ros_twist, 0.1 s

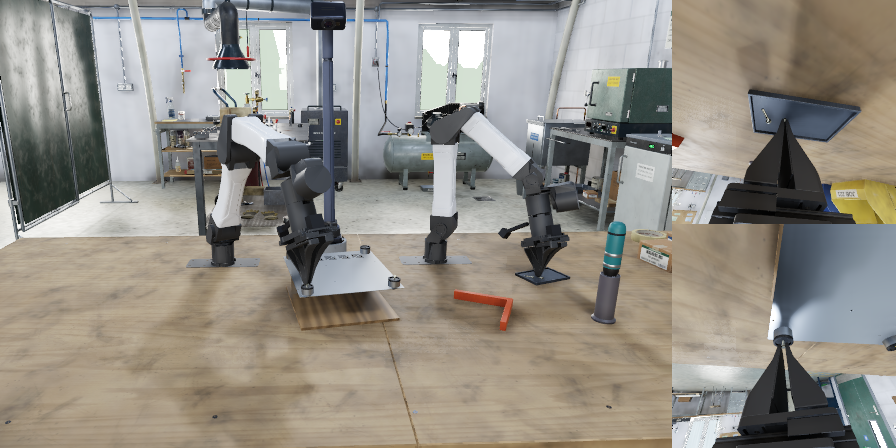R 466 -61 111, 38 23 -90, -54 84 -2, 6. L 205 536 17, 37 12 -92, -30 95 0, 1. Camera 1451 -45 502, -96 4 -27, 4 100 0

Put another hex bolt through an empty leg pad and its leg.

right_twist: {linear: {x: -0.003, y: 0.004, z: 0.000}, angular: {x: 0.02, y: 0.01, z: 0.03}}
right_gripper: {position: 0.019}
left_twist: {linear: {x: 0.000, y: 0.000, z: 0.000}, angular: {x: 0.00, y: 0.00, z: 0.00}}
left_gripper: {position: 0.000}
